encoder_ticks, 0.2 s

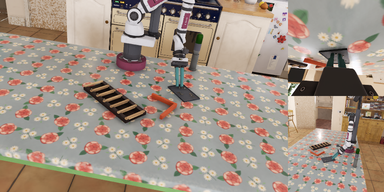R joints -84 44 139 -125 49 -9, 178 284 19, 63 16 -76, -25 97 -1, 12. Camera 1395 191 644, -86 -6 -51, -13 98 12
1088,2552,3625,623,2606,1943,12

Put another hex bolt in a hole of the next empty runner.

1088,2557,3621,624,2605,1944,12
